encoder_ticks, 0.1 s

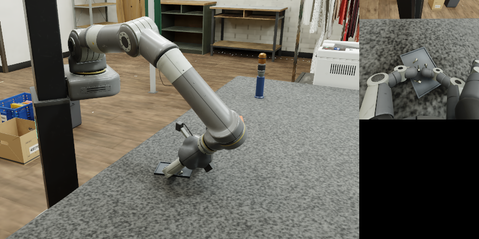R joints 78 73 12 55 -55 124 -138, 208 -497 775, -25 68 -69, 90 43 9, 8, tips 0 -17 158, 30 125 157, 0 15 160, -30 125 157. Torso joints 705. Base. Camera -204 -1452 1339, 38 85 -36, 91 -41 0
2934,2877,2182,2671,1425,3463,481,8,0,-17,158,30,125,157,0,15,160,-30,125,157,705,0,0,2048

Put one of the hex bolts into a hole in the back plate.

2934,2880,2183,2671,1428,3457,485,8,0,-16,158,30,125,157,0,15,160,-30,124,158,705,0,0,2048
